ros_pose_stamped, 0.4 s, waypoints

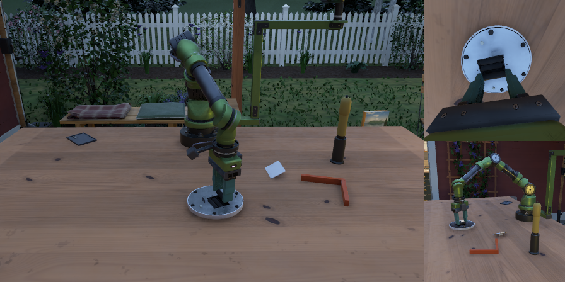R 477 68 45, -7 -4 -100, -90 -43 8, 48. Camera 1311 31 539, -92 1 -38, 1 100 0
pose: {position: {x: 0.4774, y: 0.0683, z: 0.0450}, orientation: {x: 0.846, y: -0.531, z: -0.021, w: 0.034}}
gripper: {position: 0.0480}

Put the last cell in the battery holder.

pose: {position: {x: 0.4778, y: 0.0691, z: 0.0425}, orientation: {x: 0.846, y: -0.531, z: -0.021, w: 0.034}}
gripper: {position: 0.0435}
